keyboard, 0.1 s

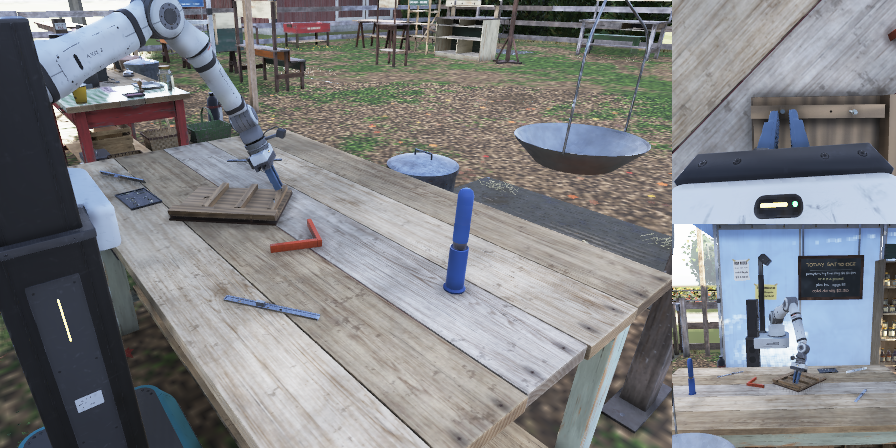R -183 526 1368, 40 92 -2, -5 0 -100, 13. Base. Camera 578, 0 44 90, 100 0 0

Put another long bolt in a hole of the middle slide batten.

> a2 r5 k1 q1
